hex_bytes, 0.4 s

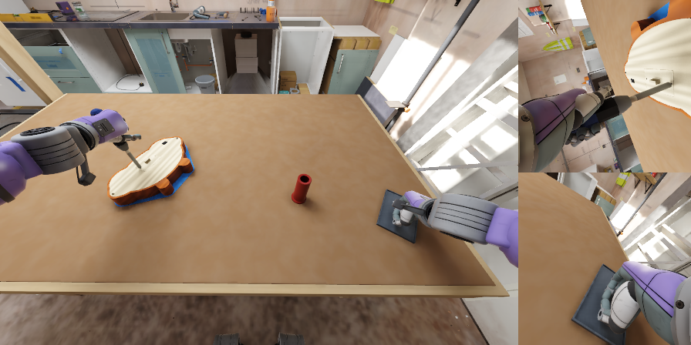R 397 479 231, -1 100 0, 56 0 83, 0, tips 17 39 106, 19 52 108, 7 44 67, -10 42 60. L -439 306 426, -71 37 60, -65 -4 -76, 0, tips 64 -97 79, 21 -30 74, 5 -28 62, -11 -27 54. Base. Head 0 50. Camera 1249, 0 77 64, 100 0 0

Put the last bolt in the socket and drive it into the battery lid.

91C79465F7EF7EE7E4FFF80C8417CC80B7CD7CD80180E7D380080D7D28597F982A800800800FEE800800800800800800800800800800800800800800800800800
